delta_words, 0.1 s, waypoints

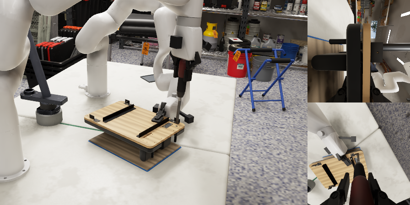R 113 330 1002, -3 100 -8, 60 -5 -80, 41. L 42 528 1016, -39 2 -92, -1 -100 -1, 24. Camera 610, 2 40 91, 100 -5 0

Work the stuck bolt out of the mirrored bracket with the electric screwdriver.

R away 1 tipnear 1 cw 29 tipright 2 close 1 L left 5 down 5 near 3 tipaway 2 tipright 1 close 24
